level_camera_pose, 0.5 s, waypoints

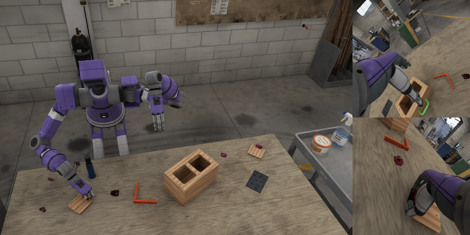R -472 1379 906, 2 100 -1, 86 -2 -50, 22, tips 16 21 106, 16 73 108, 6 44 68, -10 41 61. L -78 906 1039, 1 100 0, -22 0 97, 96, tips 15 12 123, 21 -106 124, 4 -106 125, -13 -107 122. Base. Camera 1386, 2 64 77, 100 -3 0
R382845476502600499586498450022t500500500i500500500m500500500r500500500 L480726510501600500478500597096t500500500i500500500m500500500r500500500 B500500500

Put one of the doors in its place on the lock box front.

R382838476502600499586497450007t501504500i501495499m500501498r500501498
